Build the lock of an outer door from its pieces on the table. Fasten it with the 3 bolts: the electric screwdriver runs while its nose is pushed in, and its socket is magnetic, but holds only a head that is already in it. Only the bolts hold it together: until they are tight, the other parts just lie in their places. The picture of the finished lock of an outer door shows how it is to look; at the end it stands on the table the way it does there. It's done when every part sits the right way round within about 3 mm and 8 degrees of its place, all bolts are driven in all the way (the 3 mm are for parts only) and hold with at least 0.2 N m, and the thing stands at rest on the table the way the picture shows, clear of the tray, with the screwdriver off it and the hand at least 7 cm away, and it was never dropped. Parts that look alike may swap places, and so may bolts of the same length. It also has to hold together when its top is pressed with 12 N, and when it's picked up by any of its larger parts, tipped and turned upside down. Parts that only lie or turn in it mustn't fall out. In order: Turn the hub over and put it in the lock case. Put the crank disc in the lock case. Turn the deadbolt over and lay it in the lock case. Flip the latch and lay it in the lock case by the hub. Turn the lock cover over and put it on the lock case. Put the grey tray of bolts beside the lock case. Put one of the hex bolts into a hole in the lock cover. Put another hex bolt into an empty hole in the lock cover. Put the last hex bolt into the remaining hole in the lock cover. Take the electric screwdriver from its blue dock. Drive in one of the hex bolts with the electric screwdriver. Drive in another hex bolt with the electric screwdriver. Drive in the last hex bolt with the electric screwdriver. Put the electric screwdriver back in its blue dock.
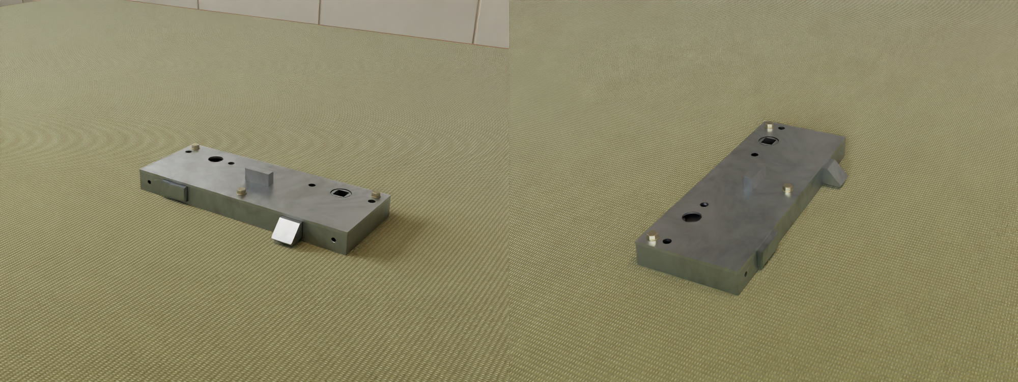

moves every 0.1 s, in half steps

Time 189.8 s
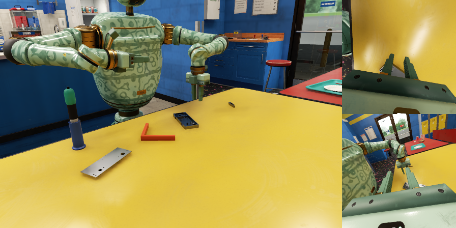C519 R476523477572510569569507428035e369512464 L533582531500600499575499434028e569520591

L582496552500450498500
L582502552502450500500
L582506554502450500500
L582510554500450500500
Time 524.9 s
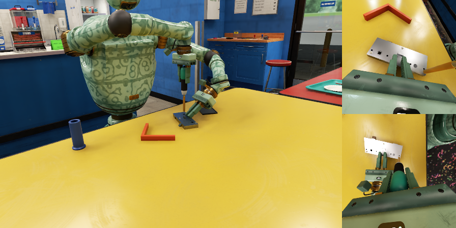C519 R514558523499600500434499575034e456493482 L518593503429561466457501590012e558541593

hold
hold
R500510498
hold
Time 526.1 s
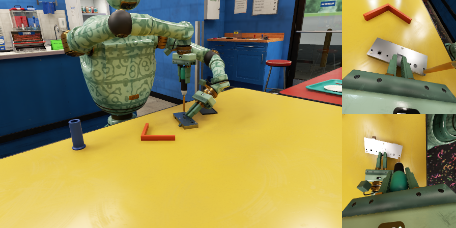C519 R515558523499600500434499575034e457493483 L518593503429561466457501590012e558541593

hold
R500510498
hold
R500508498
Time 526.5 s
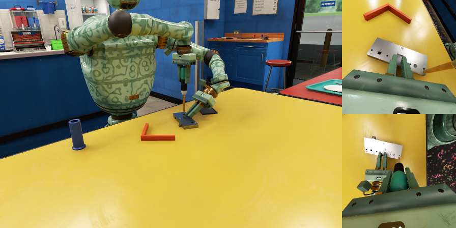C519 R514558523499600500434499575034e456493482 L518593503429561466457501590012e558541593

hold
hold
hold
R500510498
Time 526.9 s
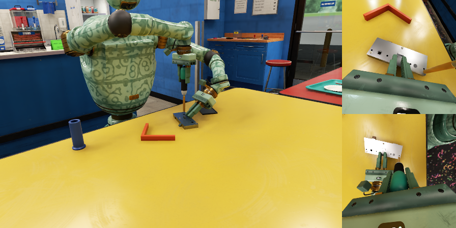C519 R514558523499600500434499575034e456493482 L518593503429561466457501590012e558541593

hold
hold
R502508498
hold
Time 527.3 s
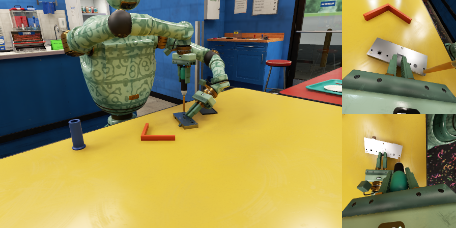C519 R515558522499600500434499575034e456493482 L518593503429561466457501590012e558541593

hold
hold
R500510498
hold
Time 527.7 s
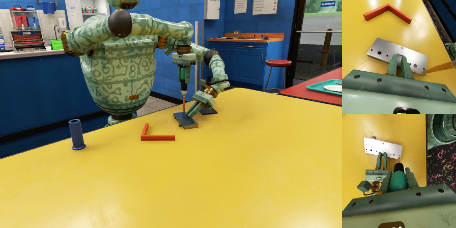C519 R514558523499600500434499575034e457493482 L518593503429561466457501590012e558541593

hold
hold
hold
hold
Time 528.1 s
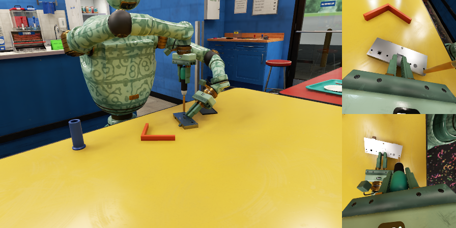C519 R514558523499600500434499575034e456493482 L518593503429561466457501590012e558541593

hold
hold
R502508498
hold
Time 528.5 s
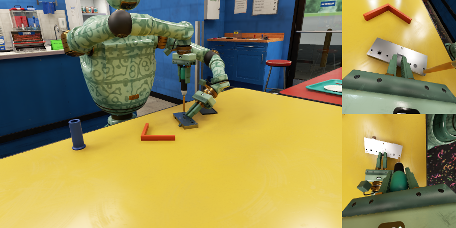C519 R515558523499600500434499575034e457493483 L518593503429561466457501590012e558541593

hold
hold
R500510500
hold
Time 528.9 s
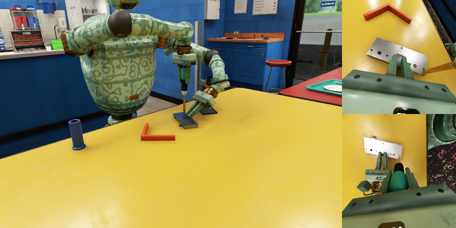C519 R515559522499600500434500575034e457493482 L518593503429561466457501590012e558541593

hold
hold
hold
R498508498498502500500
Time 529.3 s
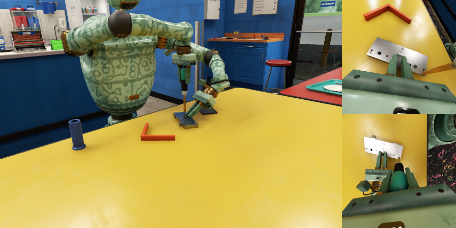C519 R515559523500600499434500575034e456493482 L518593503429561466457501590012e558541593

hold
R500508498
R500508498
hold
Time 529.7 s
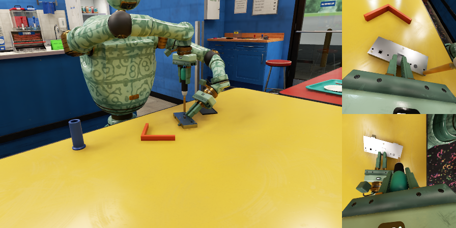C519 R515559522500600501434499575034e456493482 L518593503429561466457501590012e558541593

hold
hold
hold
Re500500500
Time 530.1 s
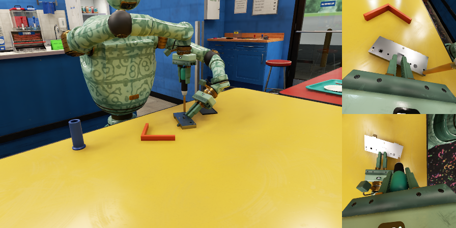C519 R515559522500600500435500576034e457493482 L518593503429561466457501590012e558541593

hold
hold
R498504498
R498500498
